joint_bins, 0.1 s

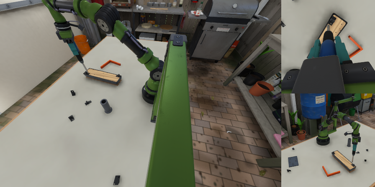R joints -7 41 -28 54 -12 105 -84, 535 -49 236, 5 3 -100, 59 -81 0, 34. Camera -3 427 540, 14 -60 -78, -97 -23 0

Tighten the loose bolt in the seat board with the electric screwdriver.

130 130 128 124 128 130 127 66
